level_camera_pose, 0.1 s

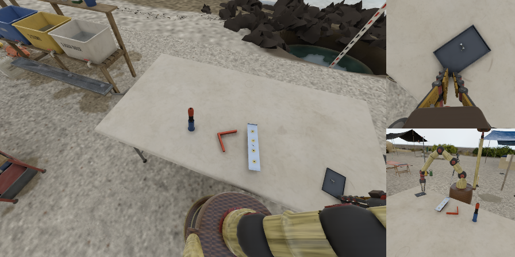R 766 814 89, -8 97 21, 93 -1 38, 14. Base. Camera 849, 0 85 53, 100 0 0
R692703272492597521593499538014 B500500500

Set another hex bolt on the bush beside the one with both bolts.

R692703272488593535594499535013
